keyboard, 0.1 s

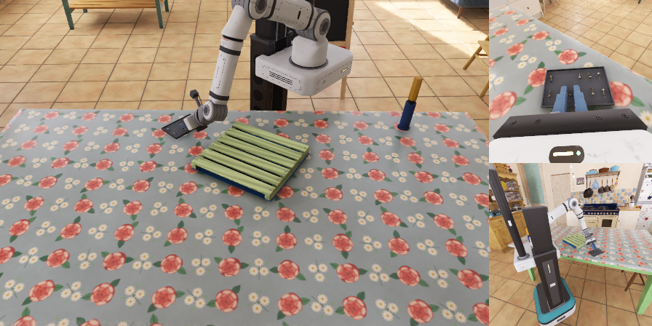R -233 883 1299, -59 61 53, 67 1 74, 12. Base. Camera 1672, 0 64 77, 100 0 0

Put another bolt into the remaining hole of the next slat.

> f1
